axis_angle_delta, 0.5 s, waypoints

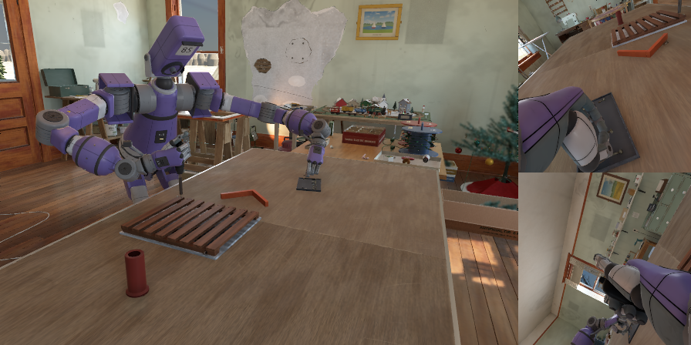R 490 -64 973, -32 90 30, 95 31 8, 0, tips 67 95 79, 21 34 77, 5 30 66, -11 30 64. L 555 431 782, -12 -15 -98, -76 65 0, 0, tips 18 -40 106, 19 -52 108, 7 -45 63, -10 -43 56. Base. Camera 1610 -568 1237, -78 56 -29, 57 82 2

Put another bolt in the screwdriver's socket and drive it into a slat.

right position: 0.0 0.0 0.0; rotation: -0.99 0.10 -0.14 0.3; thumb: -0.3 0.1 0.0; index: 0.0 0.0 -0.4; middle: 0.0 0.2 -0.3; ring: 0.0 0.1 -0.1
left position: 0.0 0.0 0.0; rotation: -0.03 -0.50 0.87 0.1; thumb: 0.2 -1.6 -1.0; index: 0.3 1.5 -1.1; middle: 0.0 0.0 0.0; ring: 0.0 0.0 0.0
base: 0.0 0.0 0.0
